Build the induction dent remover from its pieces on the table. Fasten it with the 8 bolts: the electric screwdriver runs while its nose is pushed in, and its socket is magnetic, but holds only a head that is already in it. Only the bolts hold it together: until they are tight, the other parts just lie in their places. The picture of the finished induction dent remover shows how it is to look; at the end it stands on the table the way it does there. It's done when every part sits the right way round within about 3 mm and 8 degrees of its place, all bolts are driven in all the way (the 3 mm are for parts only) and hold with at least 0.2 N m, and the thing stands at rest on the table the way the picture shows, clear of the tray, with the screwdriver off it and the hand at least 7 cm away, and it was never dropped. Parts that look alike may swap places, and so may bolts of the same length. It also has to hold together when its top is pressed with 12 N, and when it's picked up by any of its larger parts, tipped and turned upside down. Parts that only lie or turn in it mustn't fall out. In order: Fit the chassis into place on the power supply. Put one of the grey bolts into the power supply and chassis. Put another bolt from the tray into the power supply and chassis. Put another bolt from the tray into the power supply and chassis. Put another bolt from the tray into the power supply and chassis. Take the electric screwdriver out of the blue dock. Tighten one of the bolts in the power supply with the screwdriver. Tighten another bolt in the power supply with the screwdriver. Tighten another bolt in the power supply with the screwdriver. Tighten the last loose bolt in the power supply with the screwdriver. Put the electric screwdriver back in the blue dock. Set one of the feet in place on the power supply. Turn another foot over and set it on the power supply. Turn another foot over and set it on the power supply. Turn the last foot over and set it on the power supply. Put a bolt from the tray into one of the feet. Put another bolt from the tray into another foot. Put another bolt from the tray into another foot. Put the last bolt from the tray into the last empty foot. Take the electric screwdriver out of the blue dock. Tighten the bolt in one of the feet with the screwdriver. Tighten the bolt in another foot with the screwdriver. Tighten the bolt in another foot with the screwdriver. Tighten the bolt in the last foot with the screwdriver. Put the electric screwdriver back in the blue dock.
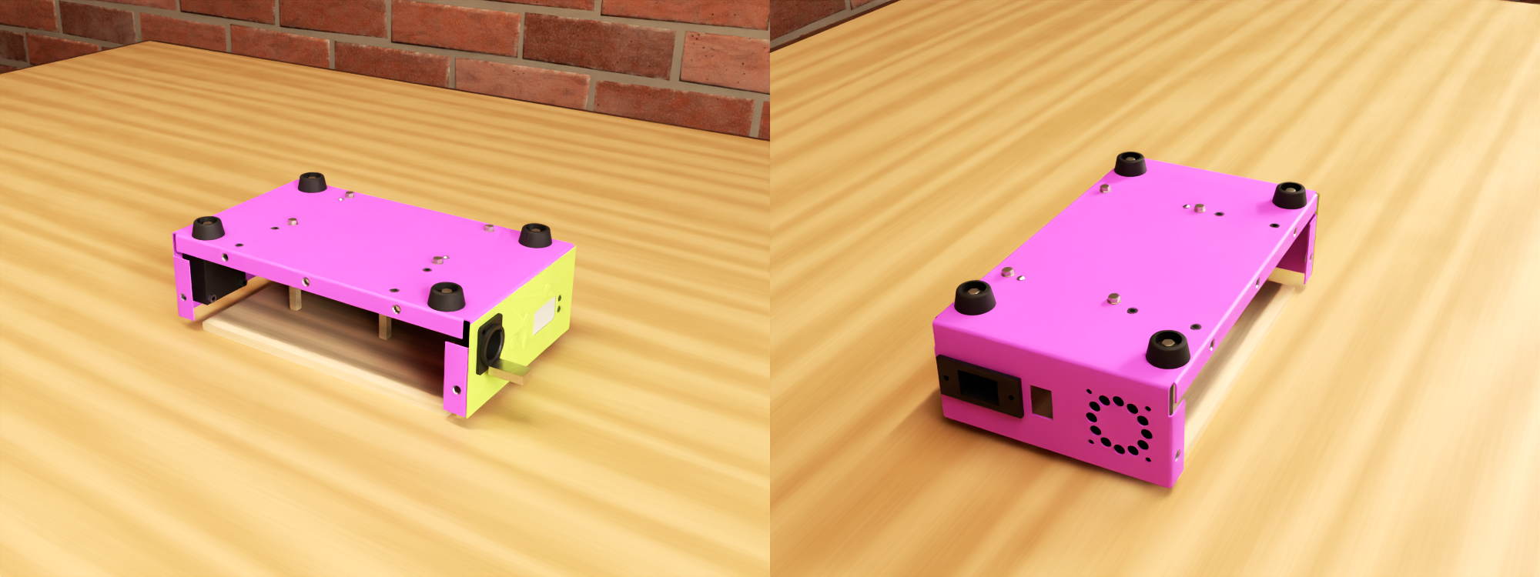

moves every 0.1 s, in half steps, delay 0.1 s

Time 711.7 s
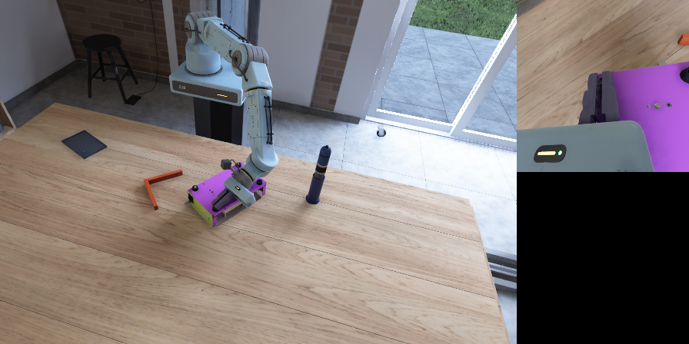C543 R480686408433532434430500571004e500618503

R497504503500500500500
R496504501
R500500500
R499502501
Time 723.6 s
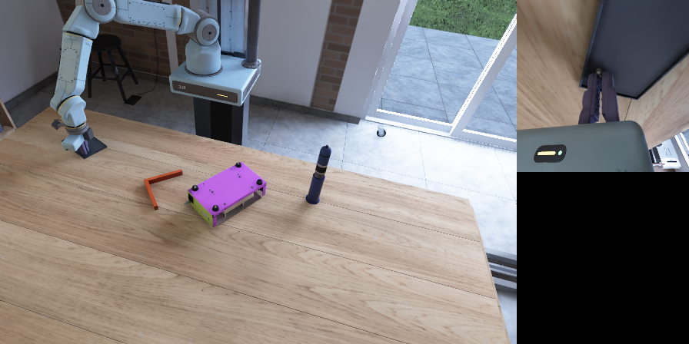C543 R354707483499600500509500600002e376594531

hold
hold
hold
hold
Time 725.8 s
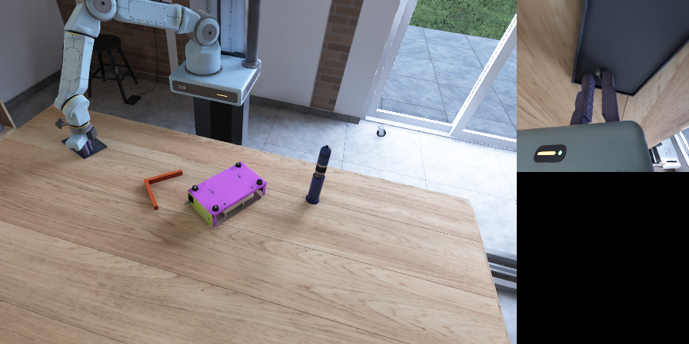C543 R357707483499600500509500600006e377592530

R500484500500500497500
R503474500500500494506
R504468501498500493500
R506466503498500490500
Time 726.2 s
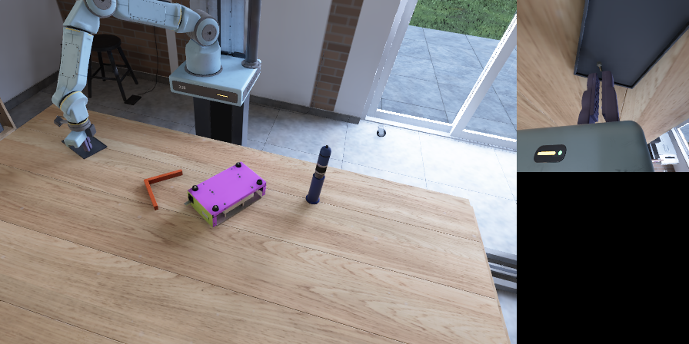C543 R358703483502600500509500600011e377590532

R504468501
R504476501500500497500
R504486501
hold
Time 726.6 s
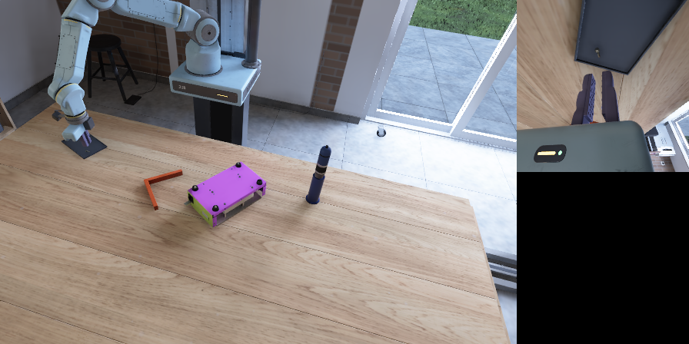C543 R359697484506600499509500600011e376586536

hold
hold
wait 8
R494508500500502500500
R487516502
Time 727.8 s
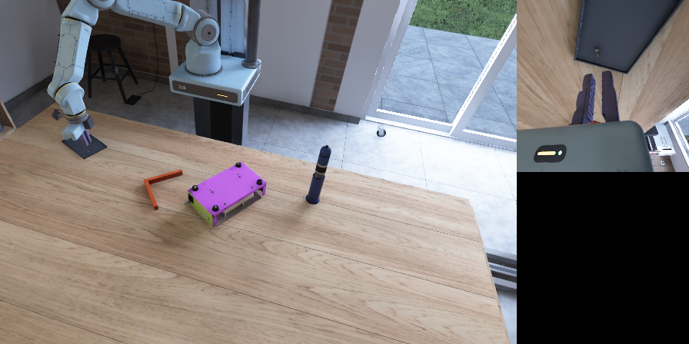C543 R358697484506600499510500600011e376586536

R483524503500504500500
R483526503500504500500
R484526502500504500500
R490526502
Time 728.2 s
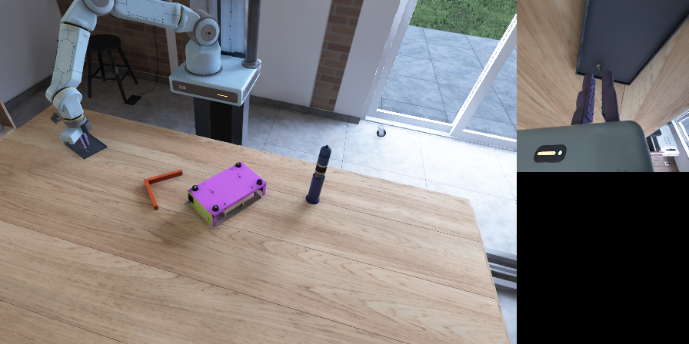C543 R355702485506600499512500599011e374590536

R494522500
R497516500
R497514500
R497512500
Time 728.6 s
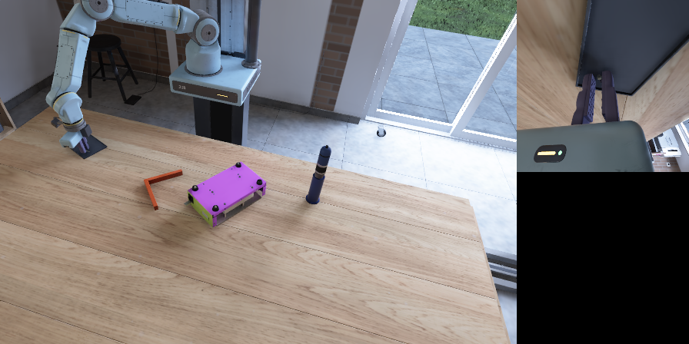C543 R354706485506600499513500599011e372594535

hold
hold
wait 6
R500502500500500500489
hold
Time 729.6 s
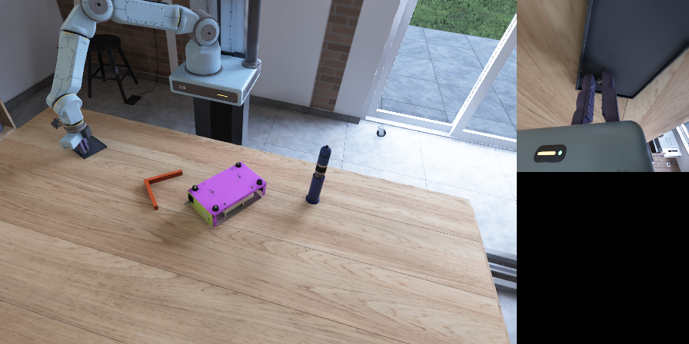C543 R353707485506600499513500599011e372595535

hold
hold
hold
hold
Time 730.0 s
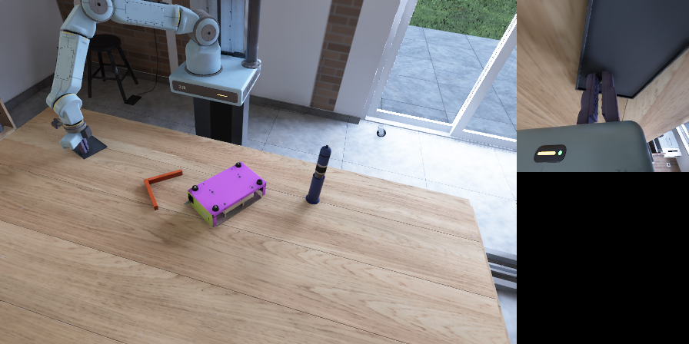C543 R353707485506600499513500599006e372595535

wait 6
R500498500
R500492500
R500482500
R503474500
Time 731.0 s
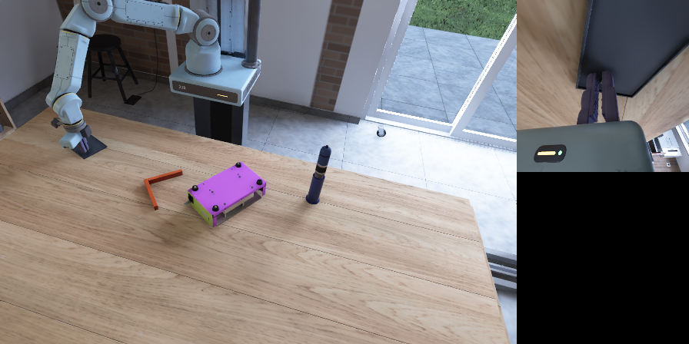C543 R353706485506600499513500599006e372594535

R504468499500498500500
R511462497500494500500
R520456494500490500500
R530454492500486500500
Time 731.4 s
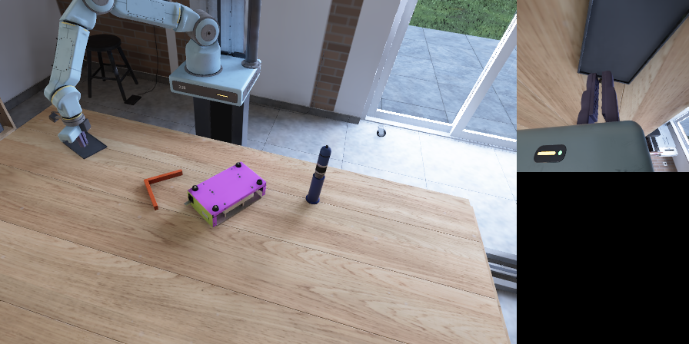C543 R355698484506600499510500599006e374589536

R539454491500482500500
R549454486501478501500
R561458483500474503500
R573460479499468504500
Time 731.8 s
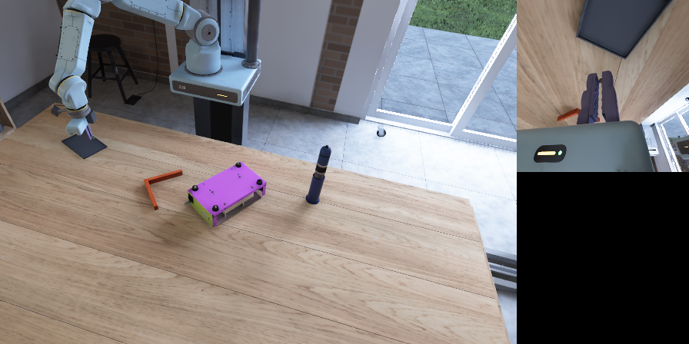C543 R364688482505600500495500600006e379580536

R582462479500466506500
R587464476499464507500
R590466476497464509500e549462484
R594468474496464510500
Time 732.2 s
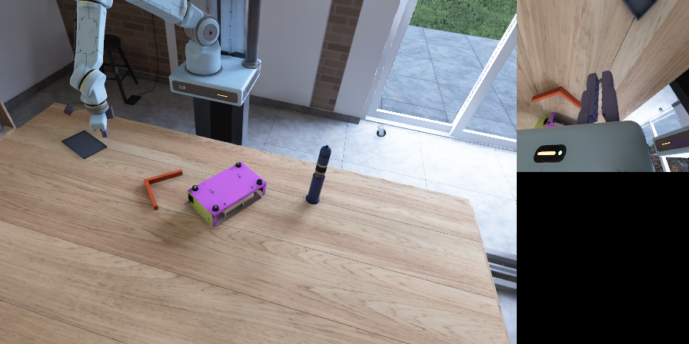C543 R383680477500600499469500595006e389571533

R592476474496466510500
R594478472495466511500
R594480472493468513500
R599482470490468513500
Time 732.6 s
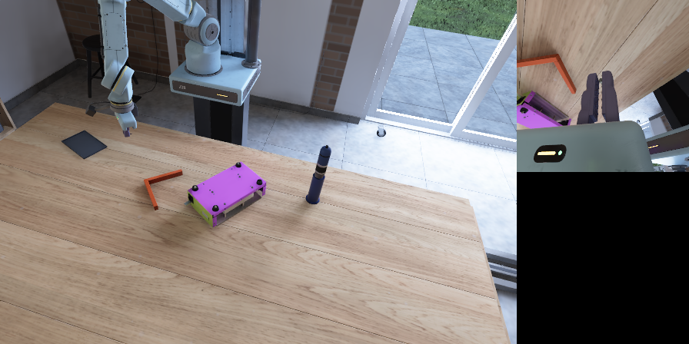C543 R403674471492600495446500584006e402563528

R596484470490470513500
R596484470487470513500
R596488470486472514500
R599490470483474514500
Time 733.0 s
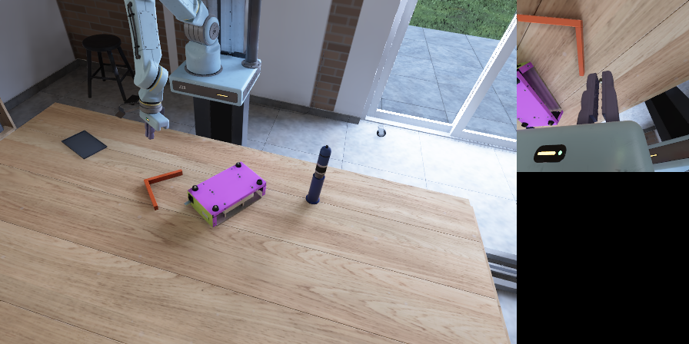C543 R427671464484597482426500567006e424557522

R599492470482476516500
R597492471479476516500
R599494470478478515500e613496492
R600496469478480515500
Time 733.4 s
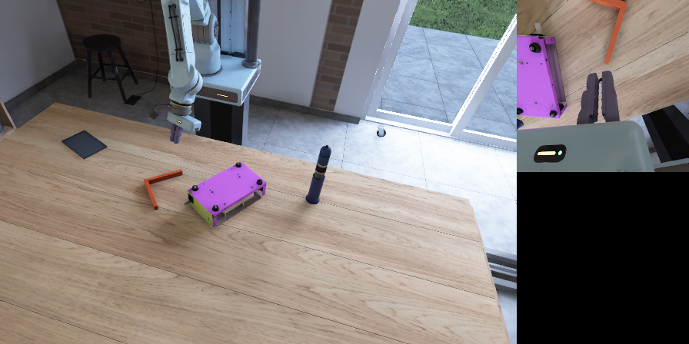C543 R446669458478592467416500555006e443555519

R598496467475480515500e596510496
R598496467472482515500
R597500469471484513500
R597502469469486512500
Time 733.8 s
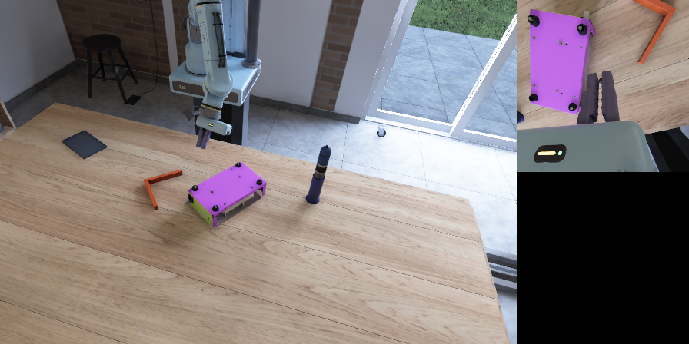C543 R467669451475581447409500542006e464557518

R598504467468486513500
R597504469466488515500
R599506470465488513500
R596510470463490512500
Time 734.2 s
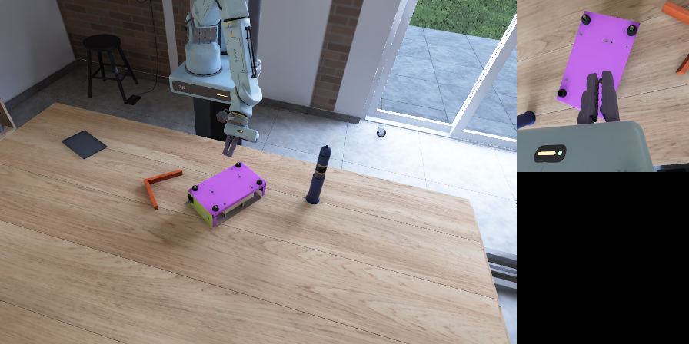C543 R491670444474560424405500532006e484567516

R591516472463492512500
R583520475466494512500
R573522479469496509500
R558526483473498508500
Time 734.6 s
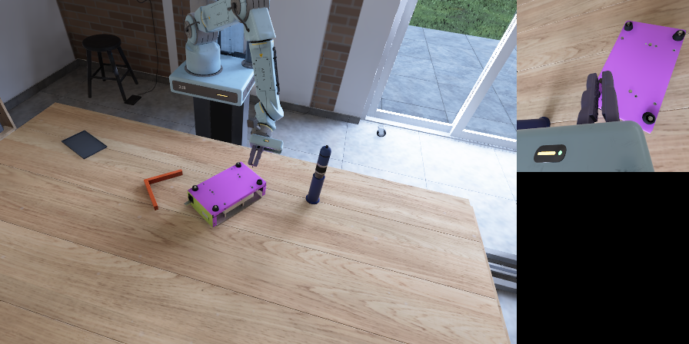C543 R510674438474537411404500528006e502582516

R546528486479498507500
R535530490485498505500
R524530493489498503500
R511526497
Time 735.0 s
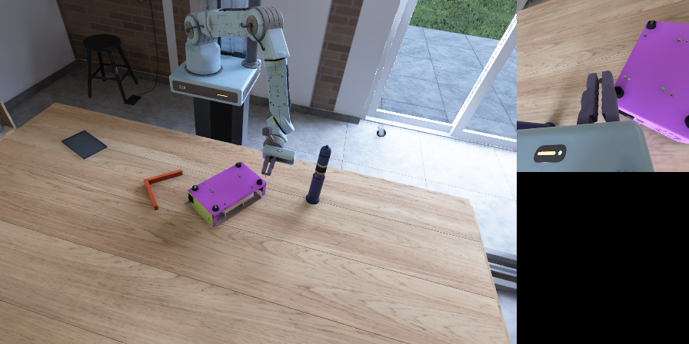C543 R518680436475525407404500526006e511595516

R506520500
hold
hold
hold
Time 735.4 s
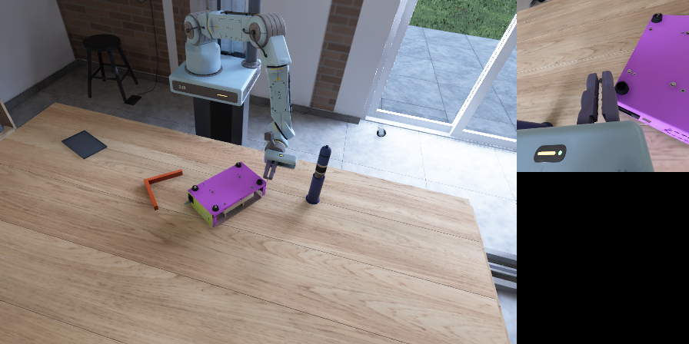C543 R519682436475524406403500526006e512597516

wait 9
R497502500
R493502502
R489502503e491498494
R489500503
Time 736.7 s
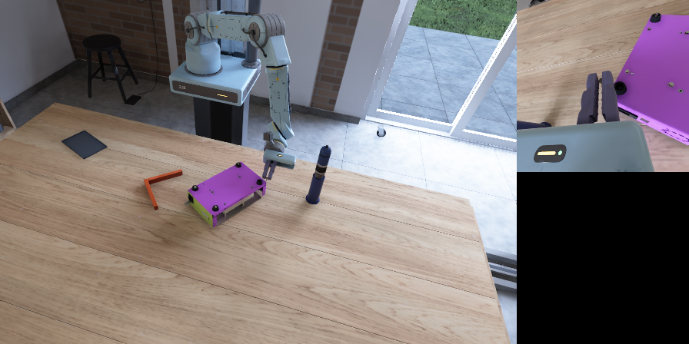C543 R517683436475524406404500526006e512597515

R489500503
R490500504
R489502503
R489502503
